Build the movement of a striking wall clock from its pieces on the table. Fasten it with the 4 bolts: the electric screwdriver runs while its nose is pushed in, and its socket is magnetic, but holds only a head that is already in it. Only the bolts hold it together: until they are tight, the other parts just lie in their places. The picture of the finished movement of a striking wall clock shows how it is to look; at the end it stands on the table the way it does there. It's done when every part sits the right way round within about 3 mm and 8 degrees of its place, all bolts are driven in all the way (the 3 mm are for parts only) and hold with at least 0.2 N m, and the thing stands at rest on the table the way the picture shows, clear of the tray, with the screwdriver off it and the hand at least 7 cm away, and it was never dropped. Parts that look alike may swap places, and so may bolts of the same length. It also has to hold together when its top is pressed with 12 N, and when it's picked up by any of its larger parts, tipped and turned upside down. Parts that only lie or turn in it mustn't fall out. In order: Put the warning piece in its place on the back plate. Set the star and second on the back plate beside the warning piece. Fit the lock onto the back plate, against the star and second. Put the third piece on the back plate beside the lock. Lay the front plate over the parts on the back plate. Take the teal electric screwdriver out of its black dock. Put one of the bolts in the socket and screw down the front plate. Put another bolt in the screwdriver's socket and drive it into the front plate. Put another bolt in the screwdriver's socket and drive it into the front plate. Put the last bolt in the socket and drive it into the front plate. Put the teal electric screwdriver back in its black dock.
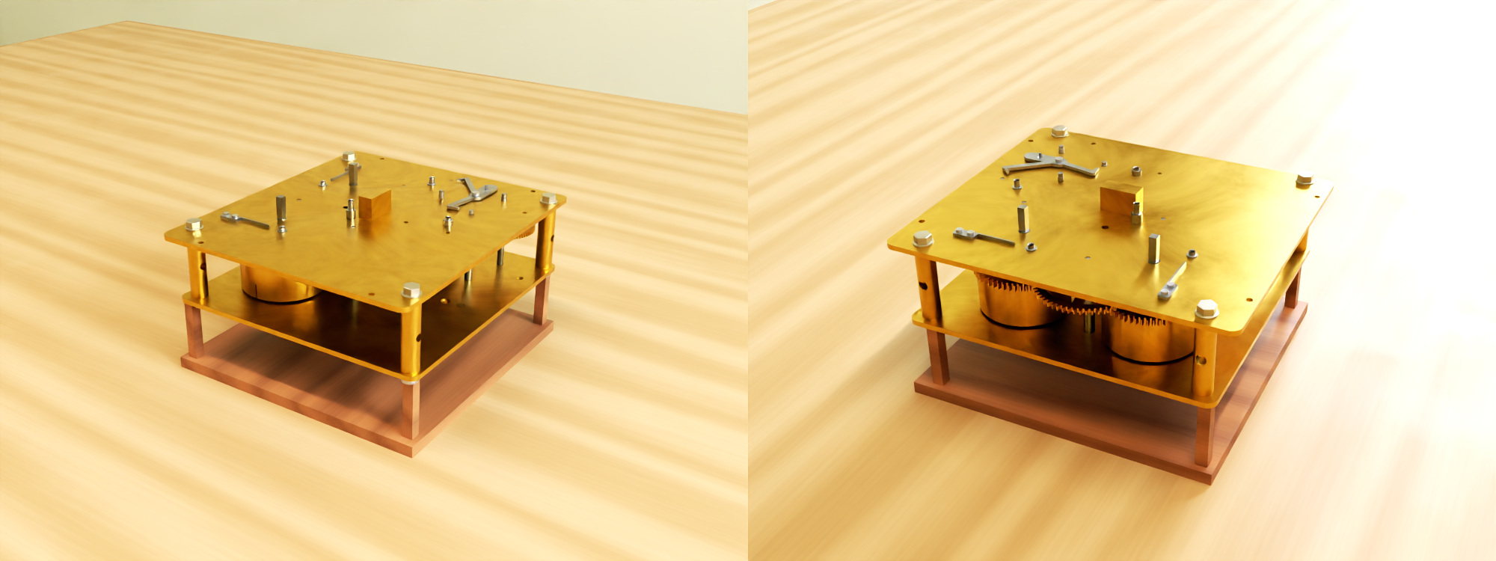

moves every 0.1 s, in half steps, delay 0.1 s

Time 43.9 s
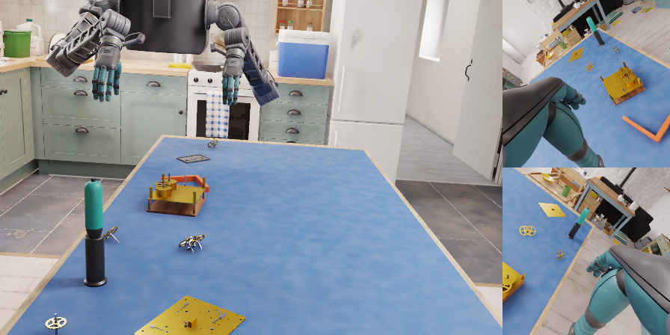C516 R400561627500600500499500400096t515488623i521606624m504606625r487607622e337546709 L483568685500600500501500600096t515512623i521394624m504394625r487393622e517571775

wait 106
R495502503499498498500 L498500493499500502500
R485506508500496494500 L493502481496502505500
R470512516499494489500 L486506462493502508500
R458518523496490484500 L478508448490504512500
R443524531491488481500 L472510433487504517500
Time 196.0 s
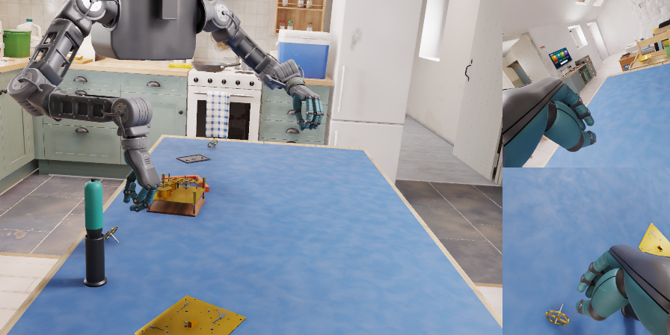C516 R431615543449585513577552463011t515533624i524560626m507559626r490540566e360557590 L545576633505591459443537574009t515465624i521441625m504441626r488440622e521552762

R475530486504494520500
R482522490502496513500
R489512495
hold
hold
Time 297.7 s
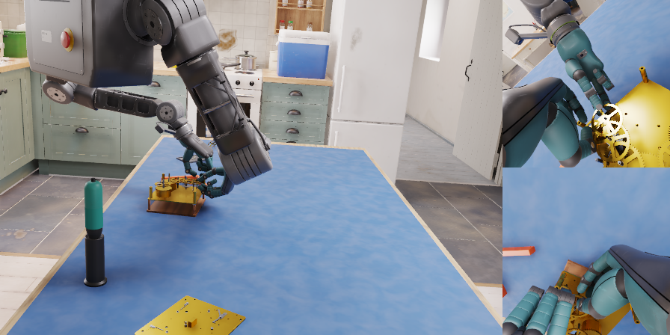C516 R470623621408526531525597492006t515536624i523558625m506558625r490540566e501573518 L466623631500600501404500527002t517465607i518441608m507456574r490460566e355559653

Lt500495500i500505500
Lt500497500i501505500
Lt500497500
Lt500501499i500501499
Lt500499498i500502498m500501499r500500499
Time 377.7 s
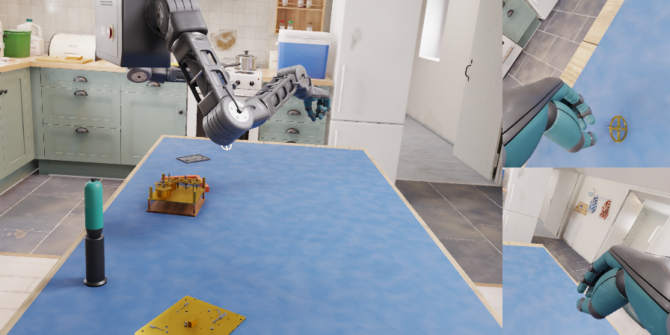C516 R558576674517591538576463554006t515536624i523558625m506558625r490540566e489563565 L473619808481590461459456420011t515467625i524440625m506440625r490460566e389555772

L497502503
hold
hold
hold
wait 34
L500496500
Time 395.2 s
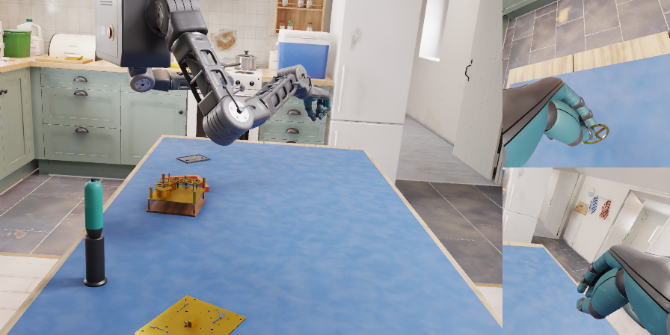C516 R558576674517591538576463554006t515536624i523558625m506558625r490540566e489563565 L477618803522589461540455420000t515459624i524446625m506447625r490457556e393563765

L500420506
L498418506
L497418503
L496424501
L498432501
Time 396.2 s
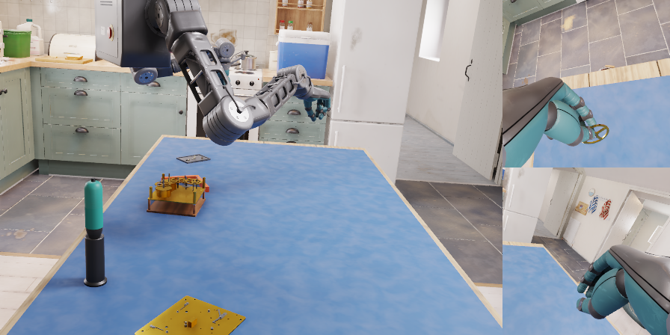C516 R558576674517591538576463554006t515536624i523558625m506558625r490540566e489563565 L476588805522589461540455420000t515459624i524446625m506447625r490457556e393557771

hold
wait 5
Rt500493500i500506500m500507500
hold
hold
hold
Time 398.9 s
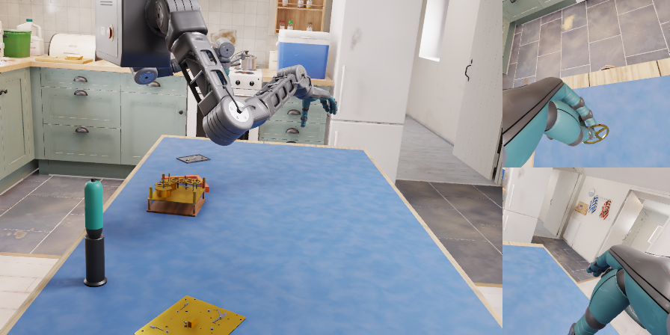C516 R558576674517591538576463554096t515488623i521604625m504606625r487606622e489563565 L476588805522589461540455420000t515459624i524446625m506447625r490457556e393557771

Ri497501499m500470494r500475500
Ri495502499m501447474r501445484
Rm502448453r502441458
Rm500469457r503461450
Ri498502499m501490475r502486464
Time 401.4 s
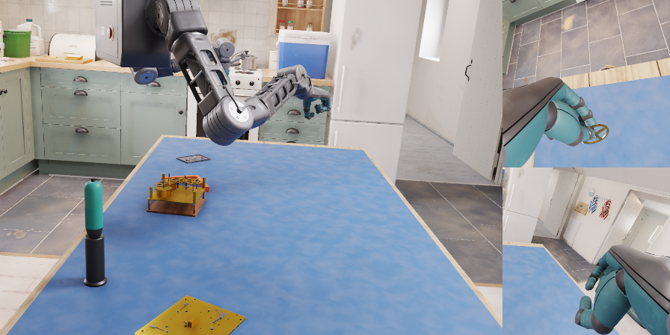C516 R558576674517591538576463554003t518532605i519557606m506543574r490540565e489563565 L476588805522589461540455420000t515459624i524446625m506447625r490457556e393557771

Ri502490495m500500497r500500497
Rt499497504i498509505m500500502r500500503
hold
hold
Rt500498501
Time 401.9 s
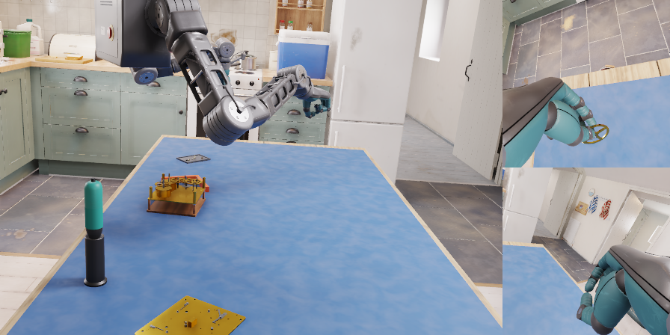C516 R558576674517591538576463554000t518536606i519557607m506543574r490540566e489563565 L476588805522589461540455420000t515459624i524446625m506447625r490457556e393557771

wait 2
B500500499
B500501495
B501502488
B502503482
B502505476
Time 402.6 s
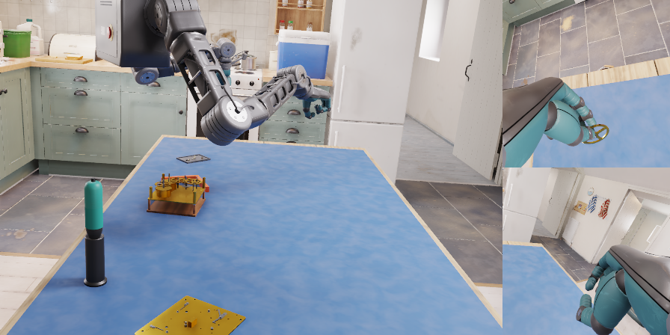C516 R558576672518591538576463553001t518535606i518559607m506543574r490540566e488563564 L478588804521589460538455419000t515459624i524446625m506447625r490457556e395557772

B503506470
B504507464
B504508458
B504510453
B504511448
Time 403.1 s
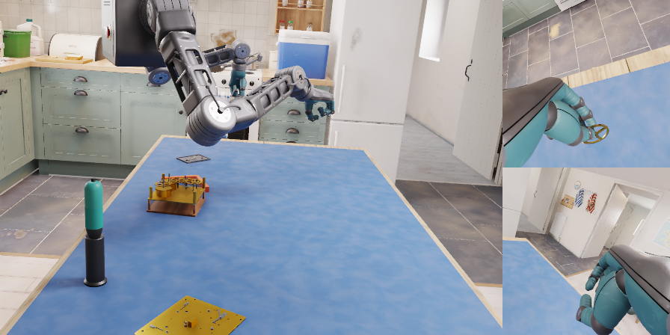C516 R560576658522591536582463544001t518535606i518559607m506543574r490540566e477563559 L496588799516589458529455415000t515459624i524446625m506447625r490457556e409557777

B505513443
B505515438
B504517434
B504519430
B504521426
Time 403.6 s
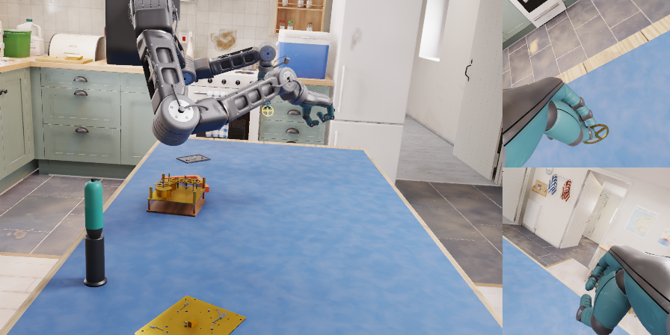C516 R556576632530591529590463523001t518535606i518559607m506543574r490540566e449563556 L527588784505589456508455411000t515459624i524446625m506447625r490457556e441557783

B503522423
B501523420
B500525418
B499526416
Li499505498 B497527414
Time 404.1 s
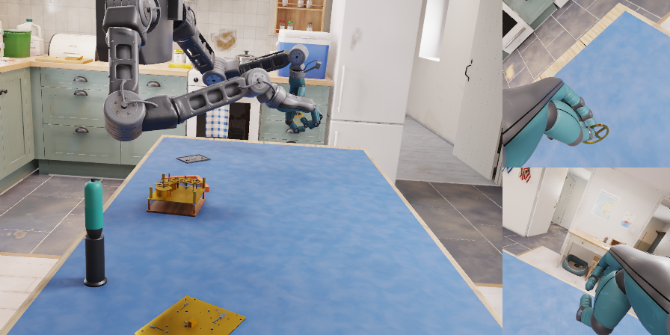C516 R543576607536591521593463499001t518535606i518559607m506543574r490540566e423563560 L554588761494589456484455412000t515459624i524446625m506447625r490457556e468557783

B494528413
B493528412
Lm500506497 B492527412
B489526412
B487525412
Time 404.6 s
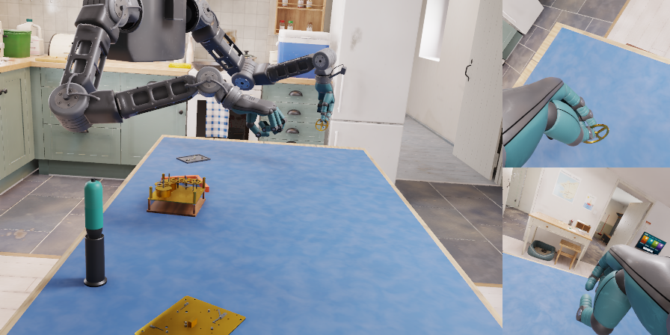C516 R512576582542591507587463467001t518535606i518559607m506543574r490540566e378563583 L576588723479589461455455423000t515459624i524447625m506447625r490457556e504557772

B487524413
B486523415
B485521418
B484519420
B484517422
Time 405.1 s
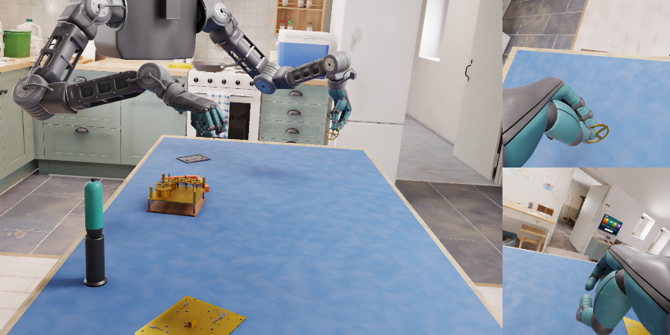C516 R477576572542591495574463444001t518535606i518559607m506543574r490540566e352563606 L578588689469589468435455438000t515459624i524447625m507447625r490457556e521557758

B484515425
B485512429
B485511433
B486509437
B487508441
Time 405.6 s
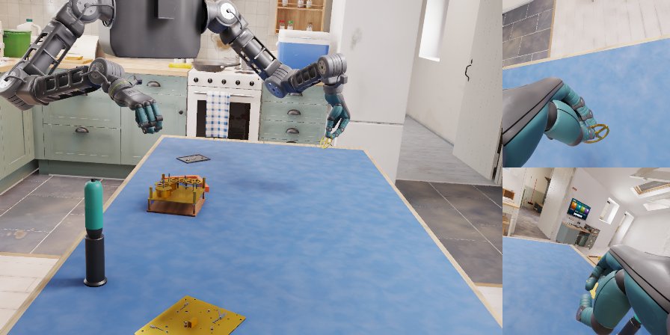C516 R439576571539591484556463426001t518535606i518559607m506543574r490540566e328563637 L568588657461589478421455458000t515459624i524447625m507447625r490457556e532557738

B489507446
B490505452
B491503457
B492503462
B493503468
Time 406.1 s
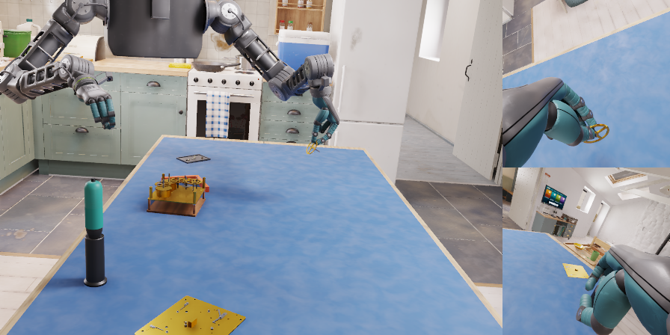C516 R411576575535591477541463417001t518535606i518559607m506543574r490540566e315563661 L554588635458589485414455474000t515459624i524447625m507447625r490457556e534557722

B495502475
Lt502490497 B496501481
B497500486
B498500492
hold
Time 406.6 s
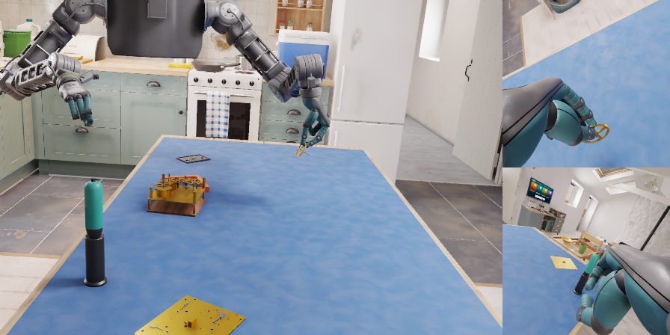C516 R398576579533591474533463413001t518535606i518559607m506543574r490540566e310563673 L545588626457589489412455482000t515459625i524447625m507447625r490457556e533557714

hold
Lt501490496
hold
hold
Lt501490497
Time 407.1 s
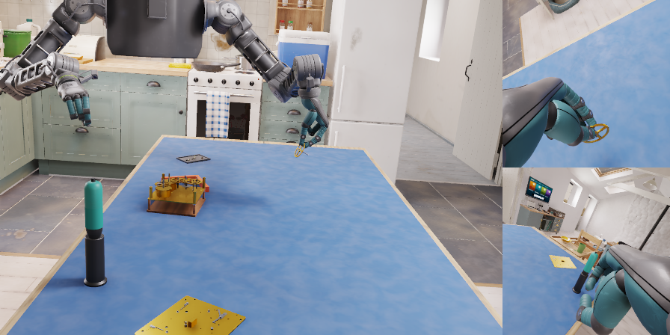C516 R397576579533591474533463413001t518535606i518559607m506543574r490540566e309563674 L545588625457589489412455482000t515459624i524447625m506447625r490457556e533557714

hold
hold
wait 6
L498500499
R501498502502500501500 L494502500496500501500
R503494505506500500500 L487506500489500503500
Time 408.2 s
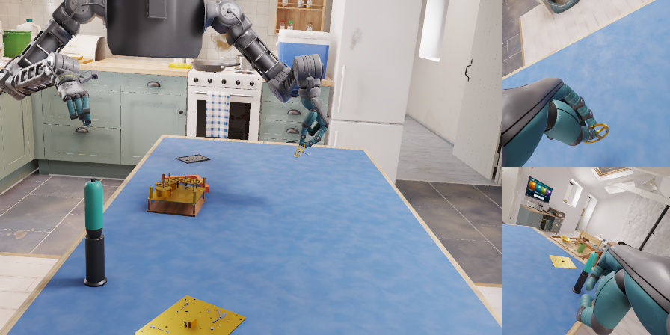C516 R397576579533591474533463413001t518535606i518559607m506543574r490540566e309563674 L545588625457589489412455482000t515459625i524447625m506447625r490457556e533557714

R507490506510502501500 L479508500482500505500
R508488509514502502500 L471510500475500507500
R511488514518502501500 L461514499469500507500
R511492518520504502500 L454516501464502508500
R514496517520504504500 L449518502464502508500
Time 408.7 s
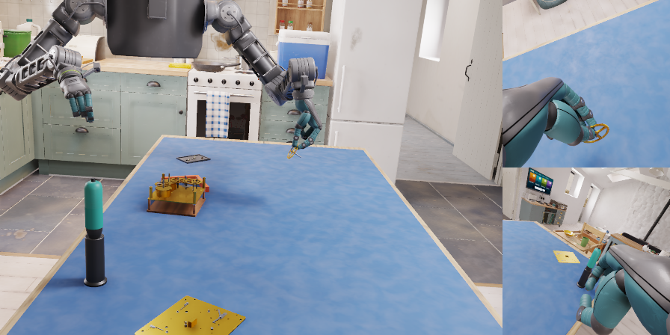C516 R399574582531594485532474409001t518535606i518559607m506543574r490540566e312562669 L537590624452583471415448493000t515459625i524447625m506447625r490457556e528564726

R516502517521504506500 L450516500464502508500
R515510519521506508500 L442516497463504506500t500490496
R517514522518506510500 L435516500463508506500
R518520524516506511500 L427514501467512507500
R517522522515506513500 L420512501471514508500t501490497e460516549
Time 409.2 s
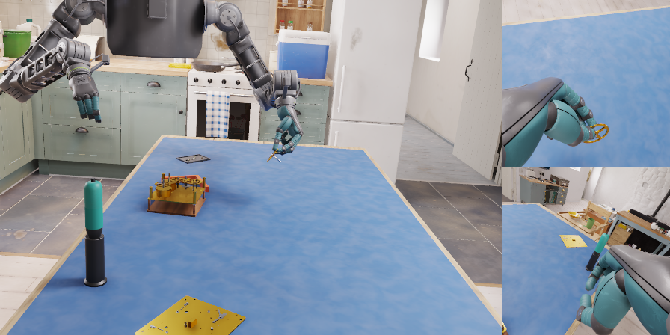C516 R403575587526597499529491405001t518535606i518559607m506543574r490540566e317563665 L523594623446568450418444513000t515459624i524447625m506447625r490457556e519570739

R516528524512508516500 L411514498476518510500
R517532526509508517500 L407516497484522512500
R519540529508510517500 L409514492494524513500
R521544527503510518500 L412512486505526512500
R522548525501508519500 L420508480513528512500
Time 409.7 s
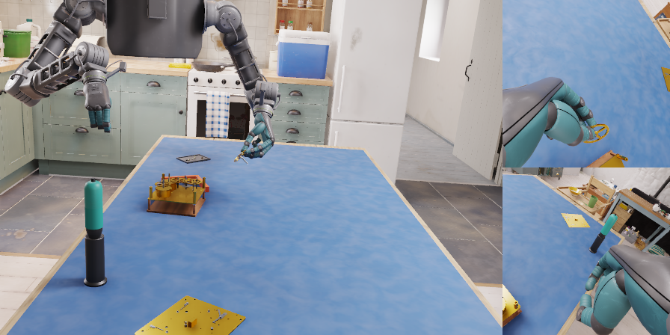C516 R407583594512599507522505403001t518535606i518559607m506543574r490540566e324566662 L500597623432553450428441536000t515459625i524447625m506447625r490457556e511574746

R520550525499508518500 L425508480519526514500
R517552522495510517500 L433508480523524513500
R515554521493508517500 L439510482526524512500
R515554521492508514500 L446510480528522512500
R515556519490508514500 L448510478530520513500
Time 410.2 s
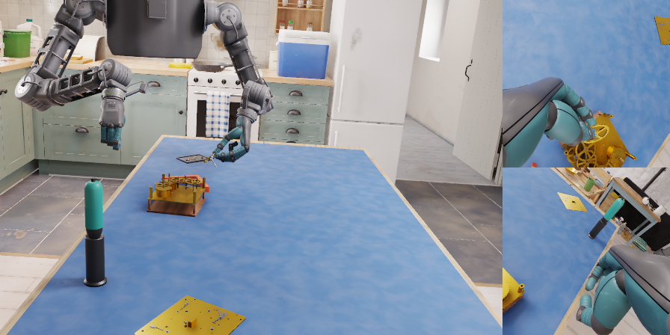C516 R411598601496600504512504401001t518535606i518559607m506543574r490540566e331571665 L478599618416550479446425539000t515459625i524447625m506447625r490457556e510575726

R515558521488506513500 L447508480530520513500i499504498
R515558521486506512500 L451508481530520511500
R512556522484506512500e514510515 L456508481530518511500
R512556522485506510500 L458508481532516512500
R511558520485506510500 L460508482532516512500i499504499
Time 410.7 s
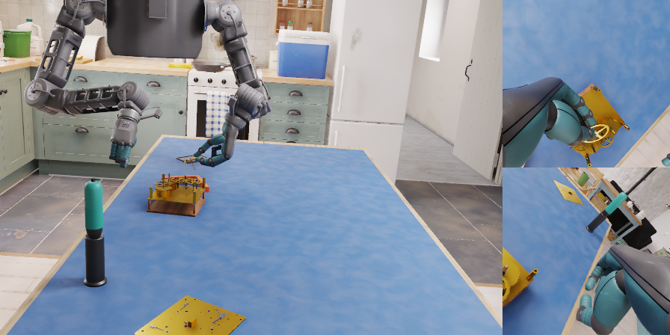C516 R414613606484598492506493400001t518535606i518559607m506543574r490540566e336574669 L465601614409542507461411524000t515459625i524447625m506447625r490457556e506573705

R511560520485504508500 L461510484530514511500
R509558517483502508500 L467516484527512508500e481478438
R508556515486502506500 L472522488521510506500e493474448
R509550513488502505500 L482526490515508505500
R506540508489502503500 L489526495510504503500e498488479
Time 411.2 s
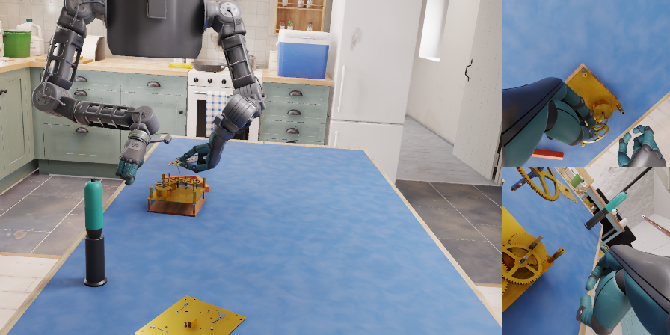C516 R416628610477595480504480402001t518535606i518559607m506543574r490540566e341577674 L456605611408530526471405506000t515459625i524446625m506447625r490457556e501567690

R502528507491502503500 L492522500
R503518505 L498514499
L502508501
hold
hold
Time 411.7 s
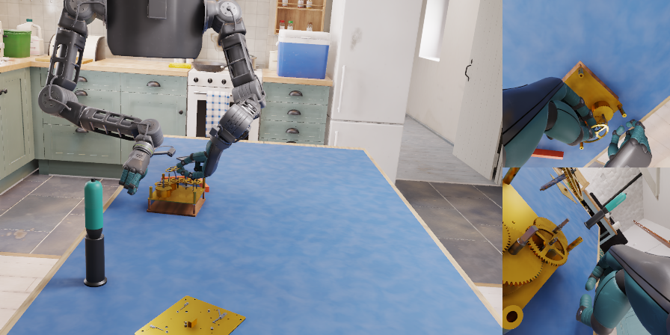C516 R417634611475593475503475403001t518535606i518559607m506543574r490540566e343578675 L455609610408528528472404503000t515459625i524446625m506447625r490457556e501567689

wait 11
L500502500
L498506499
L498512499
L498520501
L499524502498500501500
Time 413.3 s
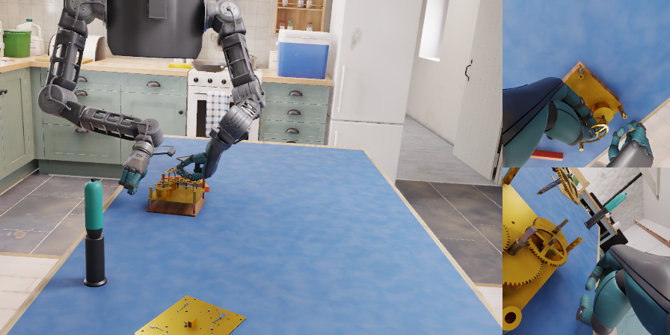C516 R417634611475593475503475403001t518535606i518559607m506543574r490540566e343578675 L455610610408528528471404503000t515459625i524446625m506447625r490457556e501567689

L499528502
L500526500
L498524499
L500520500e506492495
L500518500
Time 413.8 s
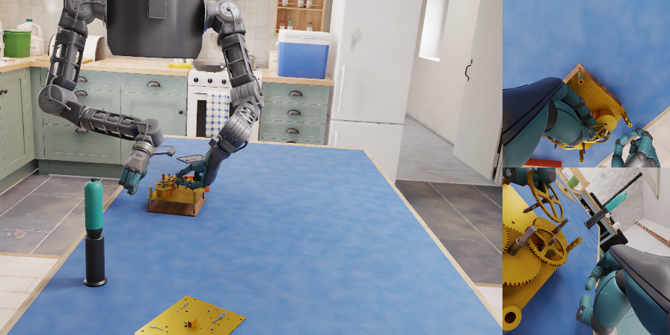C516 R417634611475593475503475403001t518535606i518559607m506543574r490540566e343578675 L455617611408528528472404504000t515459625i524446625m506447625r490457556e500567689

L502514499e509494497
L498512499
L500506500
hold
hold
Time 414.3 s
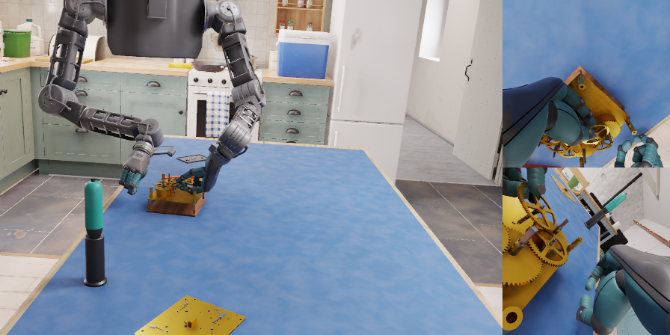C516 R417634611475593475503475403001t518535606i518559607m506543574r490540566e343578675 L455621611408528528472404504000t515459624i524446625m506447625r490457556e501566688

hold
hold
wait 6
L500502500
L504504499
L507504496
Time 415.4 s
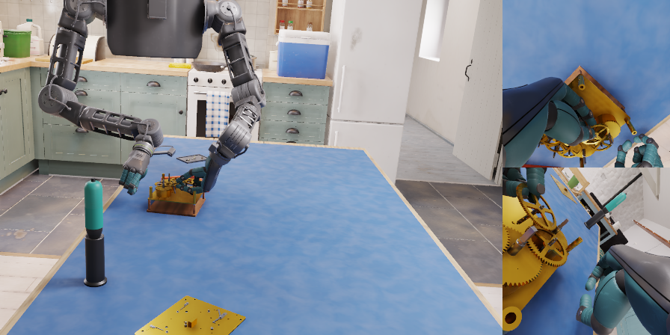C516 R417634611475593475503475403001t518535606i518559607m506543574r490540566e343578675 L455621611408528528472404504000t515459625i524446625m506447625r490457556e501566688

L507504496
hold
L500504500
hold
L500502500
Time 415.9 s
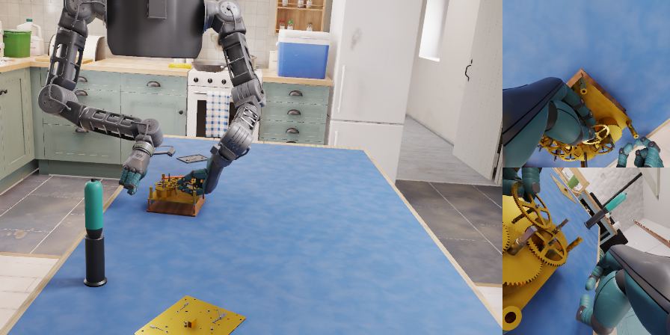C516 R417634611475593475503475403001t518535606i518559607m506543574r490540566e343578675 L456622610408528528472404504000t515459625i524446625m506447625r490457556e501565687

hold
hold
Lm499505498
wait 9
L499502502
hold
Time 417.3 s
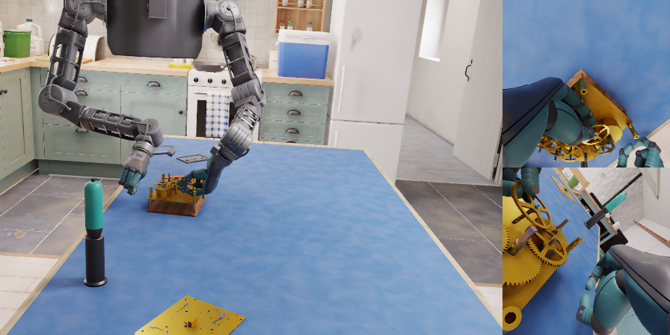C516 R417634611475593475503475403001t518535606i518559607m506543574r490540566e343578675 L456622610408528528472404504000t515459624i524446625m506447625r490457556e501566687

hold
hold
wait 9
R502496501499500498500
R504488499498498493500
R511478499498494487500
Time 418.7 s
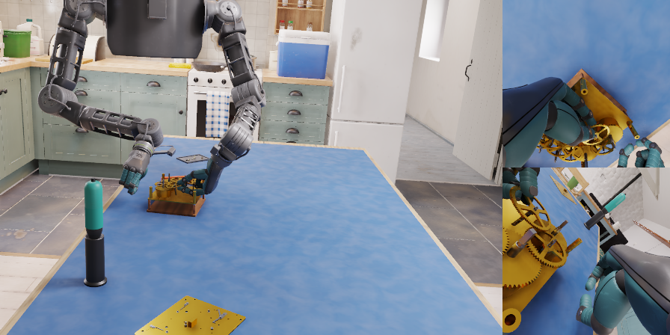C516 R418633611476594474503474403001t518535606i518559607m506543574r490540566e343578675 L456622610408528528472404504000t515459625i524446625m506447625r490457556e501566688

R516468501499492483500
R522460502499488477500e470492495
R528454504498486472500
R530454505496484470500
R534458506497484468500
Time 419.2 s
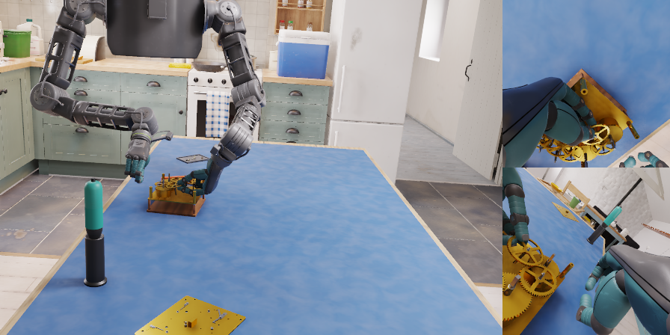C516 R424623611497596471507472404001t518535606i518559607m506543574r490540566e337576675 L456622610408528528472404504000t515459625i524446625m506447625r490457556e501566688

R532462503499484468500
R534462500501484469500
R540464499504482472500
R548468500507484475500e497492480
R551474496511488483500
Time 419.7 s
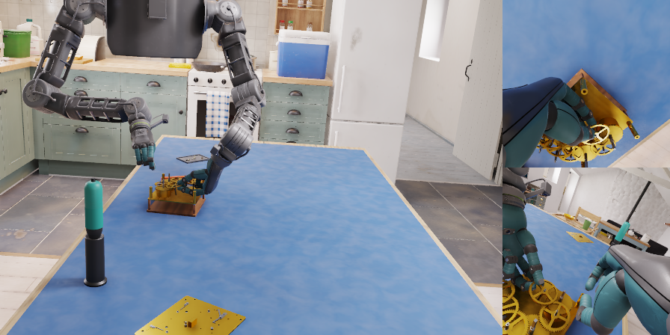C516 R435613612527593475513470405001t518535606i518559607m506543574r490540566e331574675 L456622610408528528472404504000t515459625i524447625m506447625r490457556e501566688

R549484496517494491500
R543496496520500502500
R535506496521508513500
R526518497521514519500
R520528497521516521500
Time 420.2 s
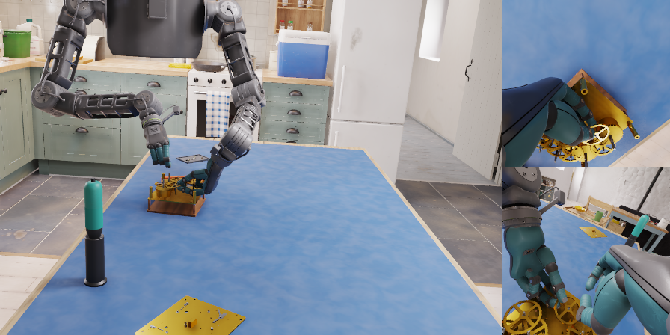C516 R446611612528596490513486402001t518535606i518559607m506543574r490540566e340575669 L456622610408528528472404504000t515459625i524446625m506447625r490457556e501566688

R513534500517516522500
R509532498513516520500e553498489
R504528499510512515500
R502522499507508511500
R502514501
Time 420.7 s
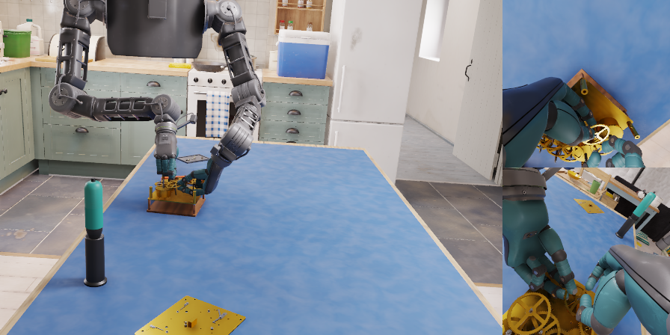C516 R449620612511599500501500400001t518535606i518559607m506543574r490540566e355575666 L456622610408528528472404504000t515459625i524446625m506447625r490457556e501566688

R502506501501502502500
hold
hold
Lt500491496
hold
Lt500491497
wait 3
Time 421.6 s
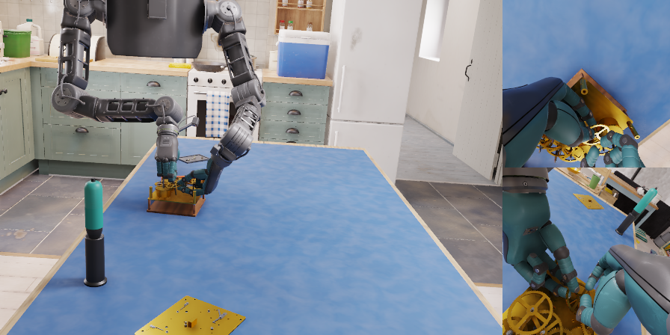C516 R449621612509600501500501400001t518535606i518559607m506543574r490540566e357575666 L456622610408528528472404504000t514459624i524447625m506447625r490457556e501566688

hold
R500502500
R500504500
R500506500
R501508502
R501510502
R499510502
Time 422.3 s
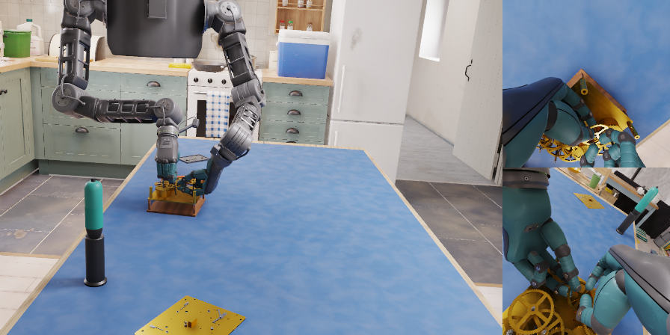C516 R449622612509600501500501400001t518535606i518559607m506543574r490540566e358575666 L456622610408528528472404504000t514459624i524447625m506447625r490457556e501566688

hold
R498504499
hold
hold
hold
Lt501490497
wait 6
R502500501
Lm500505497
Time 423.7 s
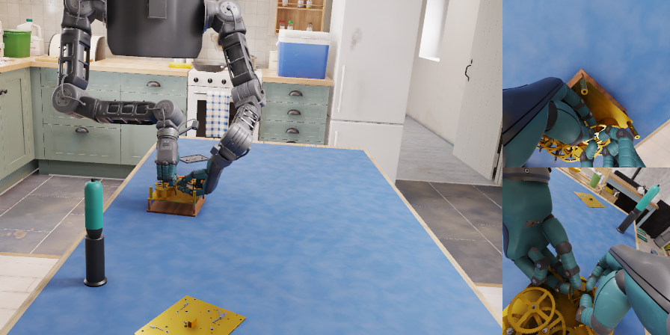C516 R449624612509600501499501400001t518535606i518559607m506543574r490540566e358575667 L456622610408528528472404504000t514459625i524447625m506447625r490457556e501566688

R502500499
hold
hold
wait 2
Rt500505500i501496500
hold
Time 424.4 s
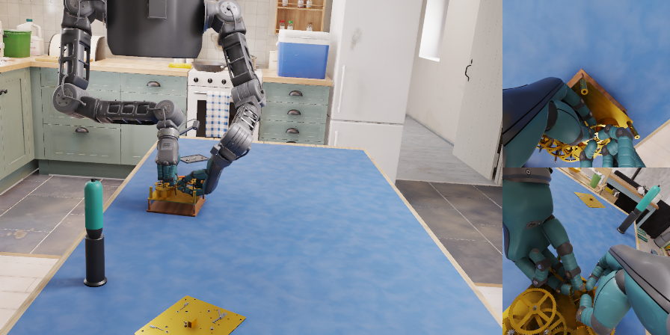C516 R449624612509600501499501400001t518535606i518559607m506543574r490540566e358575667 L456622610408528528472404504000t515459625i524447625m506447625r490457556e501566688

Rt500505500i501495500
Rt500503500i500496500
Rt500502500i500496500
Rt500499499i500499499r500500499
Rt500501498i500498498m500500498r500500497
Rt501504498i501496498m500500497
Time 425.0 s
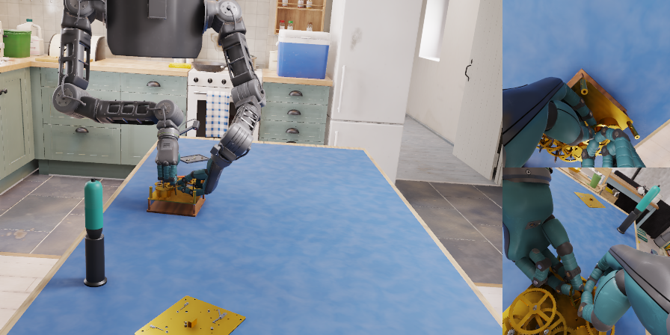C516 R449624612509600501500501400000t518540607i519553608m506543574r490540566e358575667 L456622610408528528472404504000t515459625i524447625m506447625r490457556e501566688

Rm500500497r500500497
Rt500504499m500500497r500500497
Rm500500497r500500497 Lt501493498i499503499m500504499
R500502500m500500497r500500497 Lt500498500i500501500m500501500
Rm500500497r500500497 Lt500501500i500499500m500499500
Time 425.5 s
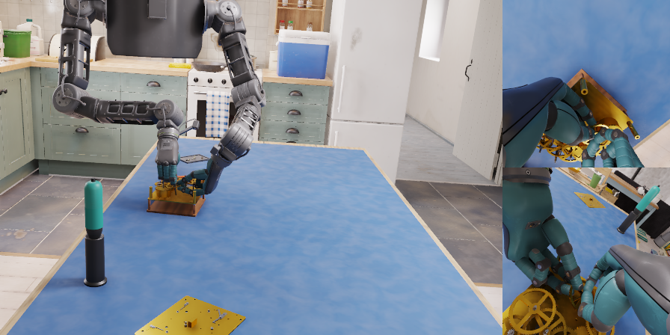C516 R449623612509600501500501400000t518540606i520551607m507543569r490540561e358575667 L456622610408528528472404504000t515459625i524446625m506447625r490457556e501566688

Rm500500497r500501498 Lt500503500i500497500m500497500
Rr500501498 Lt500503499m500497499
Rm500501498 Lt500503500i500497500
Rr500501499 Lt500503500i500500499
Li500501500
